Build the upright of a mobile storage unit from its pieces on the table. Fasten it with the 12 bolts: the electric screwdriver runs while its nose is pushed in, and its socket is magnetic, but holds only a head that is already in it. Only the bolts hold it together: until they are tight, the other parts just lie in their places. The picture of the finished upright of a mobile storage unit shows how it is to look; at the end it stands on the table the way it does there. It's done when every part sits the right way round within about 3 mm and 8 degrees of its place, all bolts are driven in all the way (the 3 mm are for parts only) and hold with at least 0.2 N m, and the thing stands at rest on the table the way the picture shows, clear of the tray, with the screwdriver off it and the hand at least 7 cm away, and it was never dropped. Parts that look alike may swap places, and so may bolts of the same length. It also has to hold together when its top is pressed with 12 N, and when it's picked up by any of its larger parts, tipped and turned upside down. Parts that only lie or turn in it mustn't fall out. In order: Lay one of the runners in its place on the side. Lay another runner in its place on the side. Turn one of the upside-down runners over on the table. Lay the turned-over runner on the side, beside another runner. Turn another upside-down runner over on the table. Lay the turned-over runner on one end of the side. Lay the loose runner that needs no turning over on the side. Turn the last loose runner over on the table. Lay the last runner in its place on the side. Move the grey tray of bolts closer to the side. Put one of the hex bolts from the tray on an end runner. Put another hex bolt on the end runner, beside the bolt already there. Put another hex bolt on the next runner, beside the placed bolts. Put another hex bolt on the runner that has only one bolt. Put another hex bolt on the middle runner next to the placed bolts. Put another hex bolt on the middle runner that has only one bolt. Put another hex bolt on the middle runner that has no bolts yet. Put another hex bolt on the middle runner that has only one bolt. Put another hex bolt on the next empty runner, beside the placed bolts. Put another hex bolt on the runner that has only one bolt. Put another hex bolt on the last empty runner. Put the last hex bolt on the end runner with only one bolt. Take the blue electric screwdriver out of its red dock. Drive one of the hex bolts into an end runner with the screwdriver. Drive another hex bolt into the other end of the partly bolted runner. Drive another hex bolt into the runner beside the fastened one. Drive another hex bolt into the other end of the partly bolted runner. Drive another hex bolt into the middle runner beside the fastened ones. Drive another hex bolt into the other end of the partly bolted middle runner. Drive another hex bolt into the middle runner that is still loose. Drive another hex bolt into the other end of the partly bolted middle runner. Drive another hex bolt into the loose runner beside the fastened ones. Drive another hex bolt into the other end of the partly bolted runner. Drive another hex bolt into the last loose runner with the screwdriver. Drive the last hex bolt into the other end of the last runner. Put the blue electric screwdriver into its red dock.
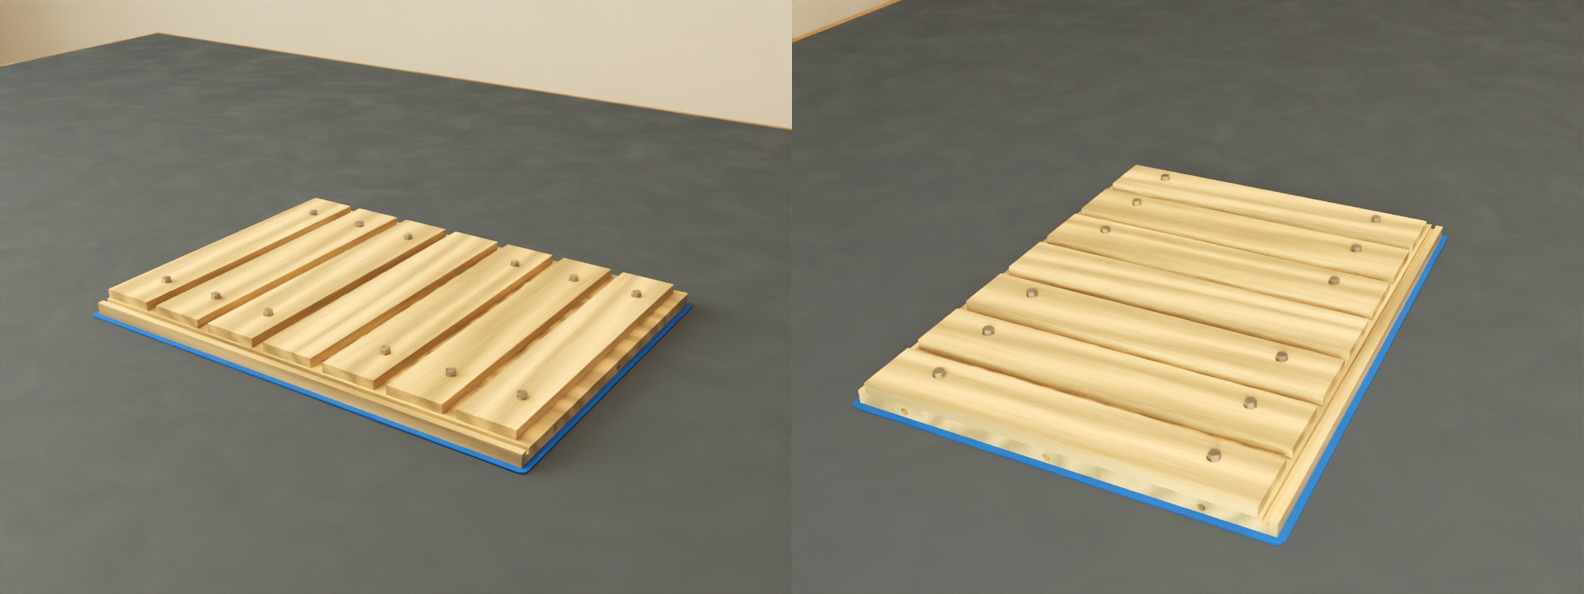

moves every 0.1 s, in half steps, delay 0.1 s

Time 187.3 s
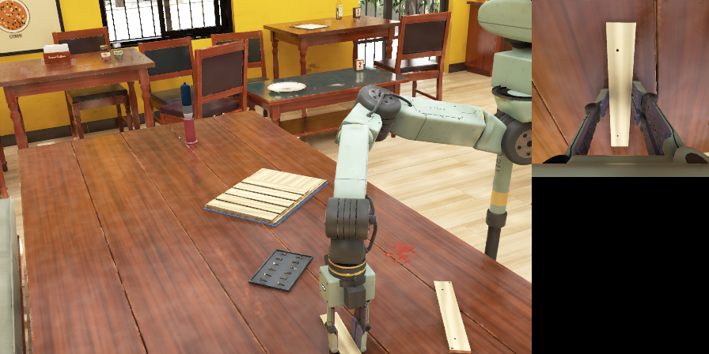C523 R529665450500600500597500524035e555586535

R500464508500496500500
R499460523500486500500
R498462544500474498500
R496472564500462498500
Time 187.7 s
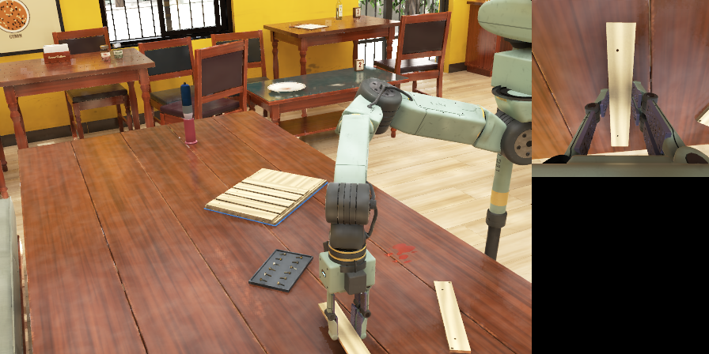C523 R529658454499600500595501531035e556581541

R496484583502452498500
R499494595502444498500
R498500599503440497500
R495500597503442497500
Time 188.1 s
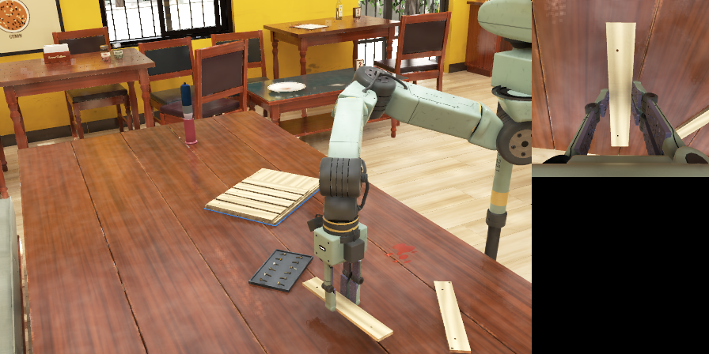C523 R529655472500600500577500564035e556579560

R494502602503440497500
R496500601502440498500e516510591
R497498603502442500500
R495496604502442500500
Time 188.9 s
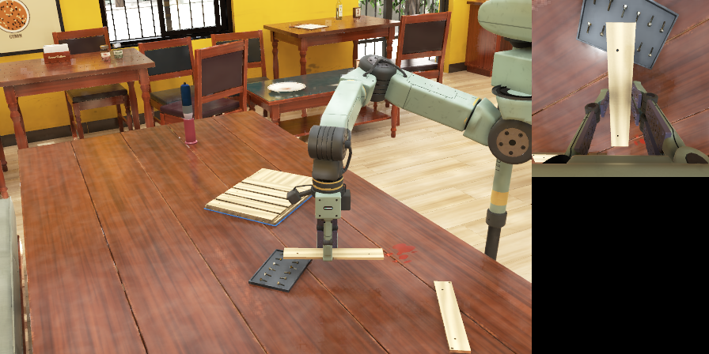C523 R527654517499600504496496600035e568581598

R498504599502440500500
R497502597502440500500
R497500595502442500500
R496498599502440500500
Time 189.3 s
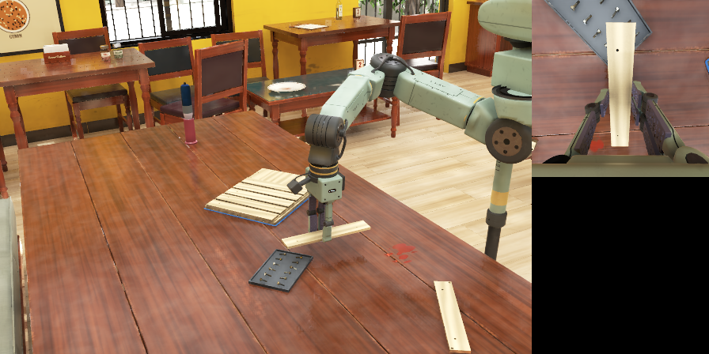C523 R526655539497600504453495588035e580584613

R494496598502440502500
R494496598502440502500
R496498599502440502500
R496500599502440502500
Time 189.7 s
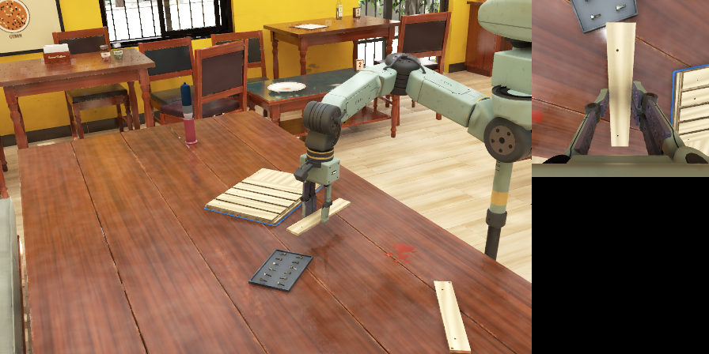C523 R525654561494600503419493558035e593587625

R497498597502440502500
R498498599502438502500
R498500599502440502500
R496500601500440502500
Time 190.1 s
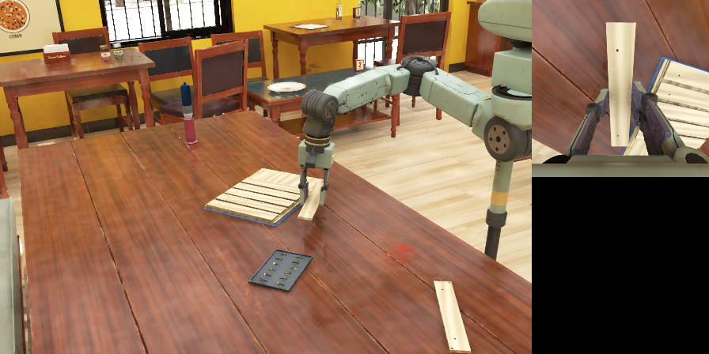C523 R525654582491600501402491517035e606592633

R496500601500440502500
R496500599500440502500
R496500601500438502500
R496498599500440502500
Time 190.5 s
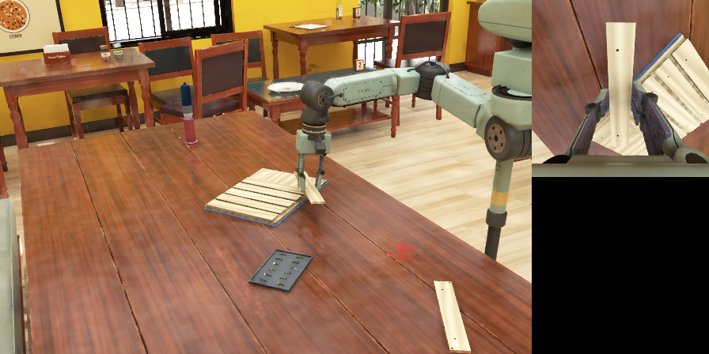C523 R524654604491599496405490472035e616597637

R495498604500440502500
R494500602500440502500
R497502597500442502500
R498504582500450502500
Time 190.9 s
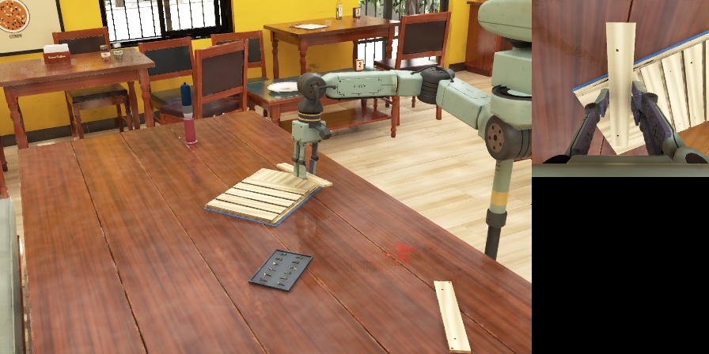C523 R523654627492599492427488433035e618600638

R496506564502460502500
R496508544502472502500
R499510523502486502500
R500508508502494500500
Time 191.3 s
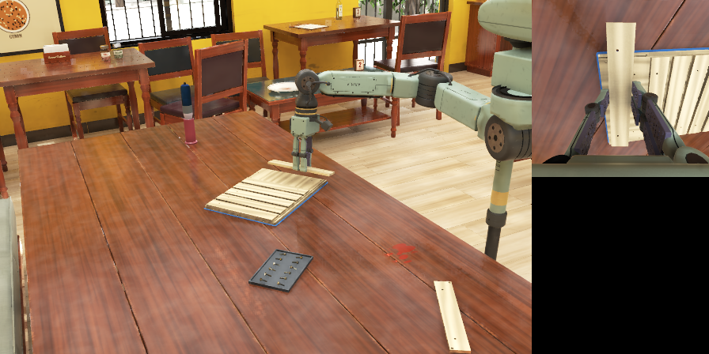C523 R522655640493599490447488416035e616602638

hold
hold
hold
R500500500
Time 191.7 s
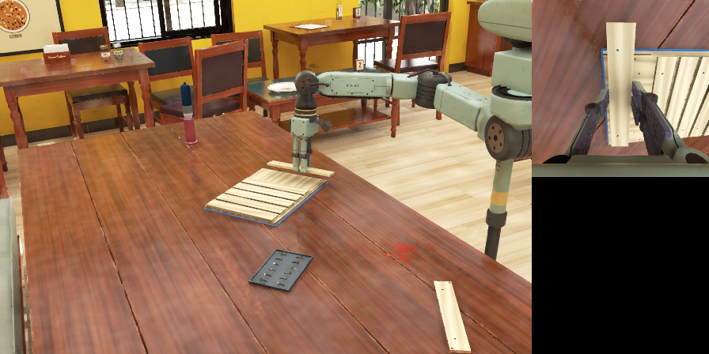C523 R522656640494599490448489415035e616602638

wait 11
R496502499
R491504498
R482506494498500502500
R473508492
R467512491
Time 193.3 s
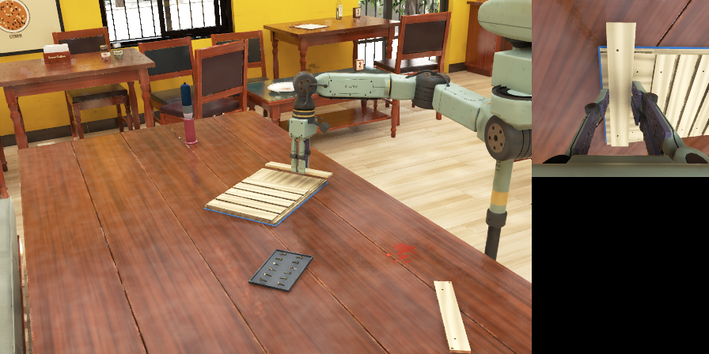C523 R520657639493599490448488415035e613603637

R460514488
R460516488
R465516490
R474512494
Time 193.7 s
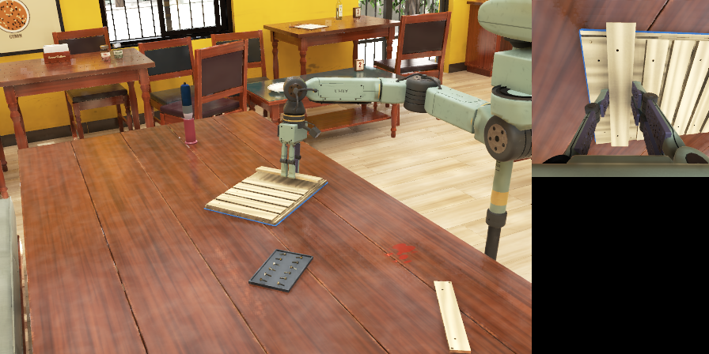C523 R511660637493599490448488415035e605605634

R483508496
R491508498
R498508498
hold
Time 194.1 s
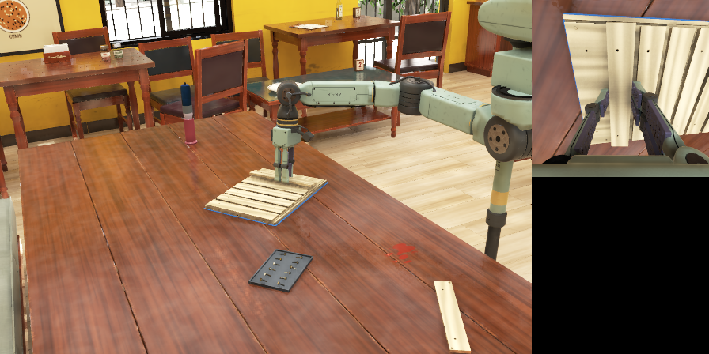C523 R508662636493599490448488415035e602606633

R500500500
R500500500500498500500
hold
hold
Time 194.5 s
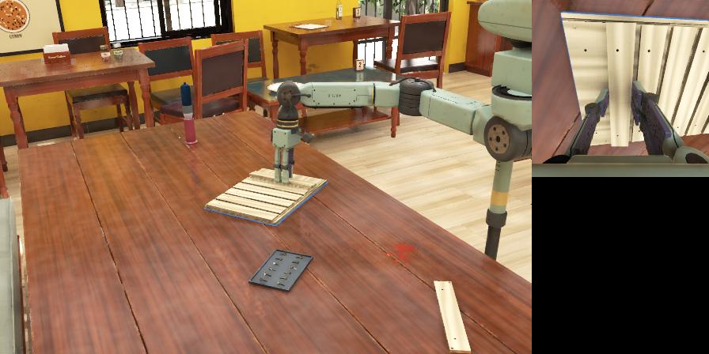C523 R508663636493599490449488415035e603606633

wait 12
R498502500
R498504498
R500504498
R500504500
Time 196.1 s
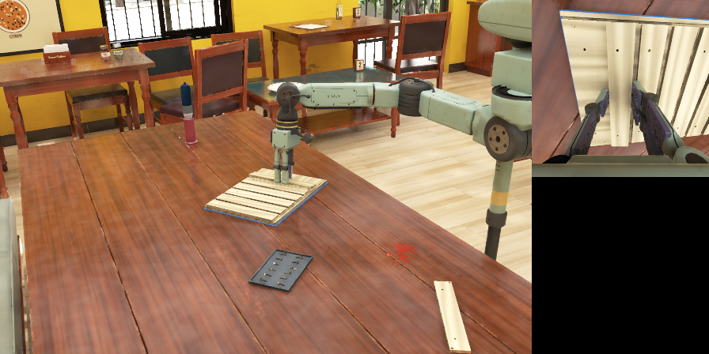C523 R508663636493599490449488415035e602606633

R500504500
R500500500
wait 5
R500500500500500500514
R500500500500500500506
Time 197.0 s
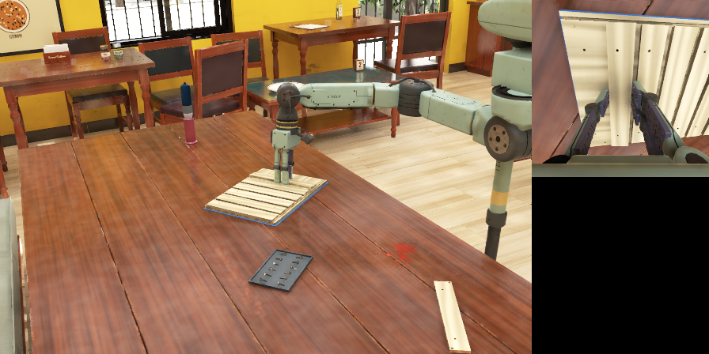C523 R508663636493599490449488415035e602606633

hold
hold
R500500500
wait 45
R500494500
R502486498500500500511
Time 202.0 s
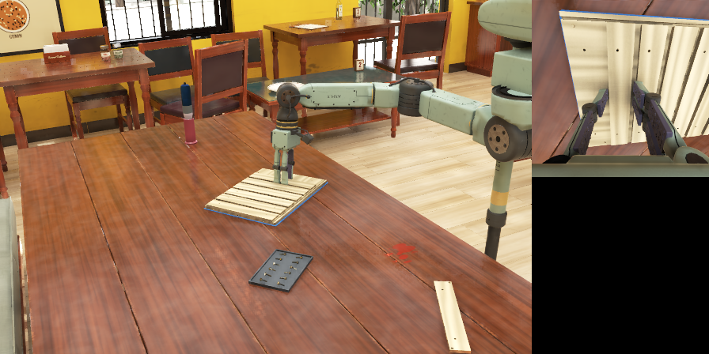C523 R508663636493599490449488415041e602606633

R505478487500504500500
R512472473500506500500
R520474452500508500500
R528478434500512498500
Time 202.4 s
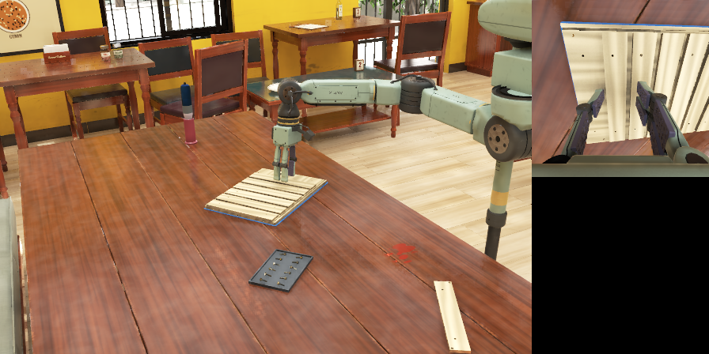C523 R510658631492599490446488417052e606603634

R535488420502516498500
R539498411502518498500
R539500403500518498500
R541500402500518498500
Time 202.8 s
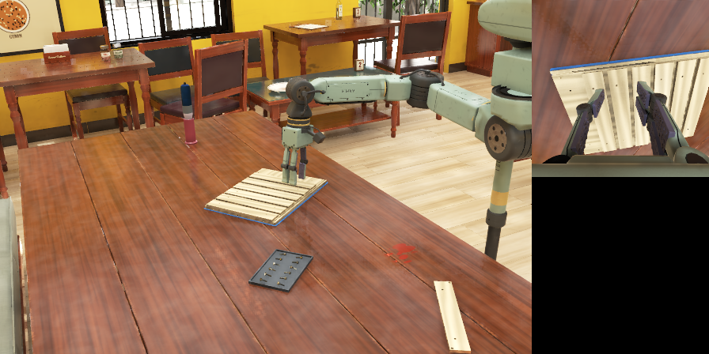C523 R518656614492599492436489424052e611601636

R541498402500518498500
R540498405500518498500
R539498401499520496500
R535496402499518496500
